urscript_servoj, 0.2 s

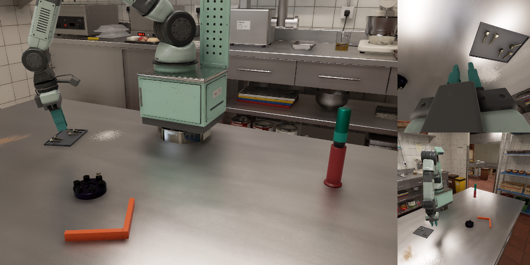R joints 38 48 -6 112 10 31 -4, 298 -294 86, -13 14 -98, -73 -68 0, 22. Camera 1083 568 480, -84 -40 -36, -42 91 0
servoj([0.6559, 0.8380, -0.1000, 1.9629, 0.1809, 0.5376, -0.0729])
rq_move(194)

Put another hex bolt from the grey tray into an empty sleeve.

servoj([0.7578, 0.9440, -0.1194, 1.7996, 0.2030, 0.7060, -0.0738])
